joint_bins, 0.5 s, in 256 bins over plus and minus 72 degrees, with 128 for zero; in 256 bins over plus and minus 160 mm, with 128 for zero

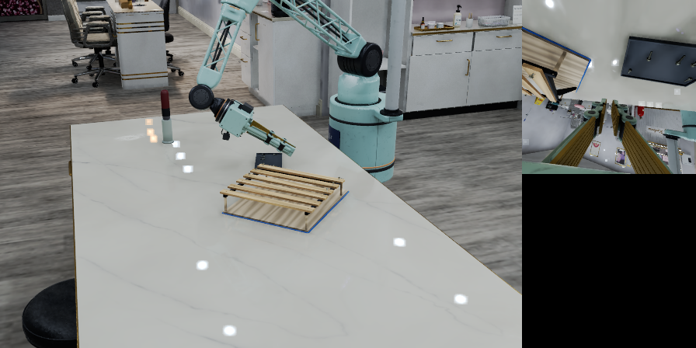R joints -24 52 100 41 80 17, 494 452 83, -79 36 -50, -38 -92 -7, 14. Torso joints 7. Base. Camera 1115 2313 786, -25 -89 -38, -96 28 -1

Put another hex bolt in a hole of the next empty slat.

137 147 112 127 150 122 20 128 128 128 128
